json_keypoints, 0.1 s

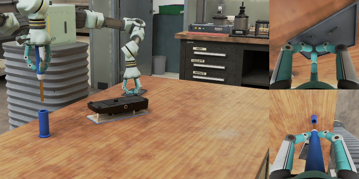R 440 -453 278, -1 1 -100, -86 50 1, 23, tips 0 -18 146, 17 10 146, -18 10 146. L 401 259 4, 17 -5 -98, -19 98 -9, 12, tips 0 14 133, 12 -7 133, -12 -7 133. Base. Camera 1527 -1461 576, -53 81 -26, 84 55 0
{"right": {"points": [441.0, -453.9, 398.3, 458.4, -463.6, 278.0, 421.6, -442.1, 278.5], "thumb": [0.0, -17.7, 145.8], "index": [17.0, 9.6, 145.8], "middle": [-18.0, 10.4, 146.4]}, "left": {"points": [381.0, 265.4, 122.2, 398.3, 274.4, 2.8, 404.5, 243.3, 5.5], "thumb": [0.0, 13.8, 132.7], "index": [12.1, -7.0, 132.6], "middle": [-12.0, -6.8, 132.7]}, "base": [0.0, 0.0, 0.000]}

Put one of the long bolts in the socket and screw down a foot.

{"right": {"points": [440.9, -453.6, 399.2, 452.0, -459.7, 279.1, 428.0, -445.8, 279.4], "thumb": [-1.0, 7.2, 131.7], "index": [-16.0, -6.5, 120.8], "middle": [15.0, -7.6, 122.4]}, "left": {"points": [380.7, 265.5, 122.0, 398.0, 274.6, 2.5, 404.3, 243.2, 5.3], "thumb": [0.0, 13.6, 132.8], "index": [12.6, -7.5, 133.2], "middle": [-12.2, -7.1, 132.9]}, "base": [0.1, 0.2, 0.000]}
